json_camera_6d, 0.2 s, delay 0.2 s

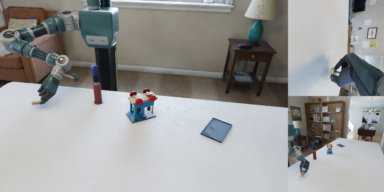R -521 24 1167, -69 70 19, 28 49 -82, 7, tips 16 31 124, 15 60 126, 7 45 63, -10 43 56, -22 42 51. Base. Camera 662, 1 -86 -51
{"arm": {"position": [-0.521, 0.024, 1.167], "rotation": [0.670, 0.514, 0.535, 0.279, 0.494, -0.824], "gripper": 0.007, "thumb": [0.016, 0.031, 0.124], "index": [0.015, 0.060, 0.126], "middle": [0.007, 0.045, 0.063], "ring": [-0.010, 0.043, 0.056], "little": [-0.022, 0.042, 0.051]}, "base": [0.000, 0.000, 0.000]}

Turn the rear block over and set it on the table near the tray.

{"arm": {"position": [-0.521, 0.024, 1.167], "rotation": [0.670, 0.514, 0.535, 0.279, 0.494, -0.823], "gripper": 0.000, "thumb": [0.016, 0.042, 0.120], "index": [0.018, 0.049, 0.122], "middle": [0.007, 0.045, 0.063], "ring": [-0.010, 0.043, 0.056], "little": [-0.021, 0.041, 0.052]}, "base": [0.000, 0.000, 0.000]}
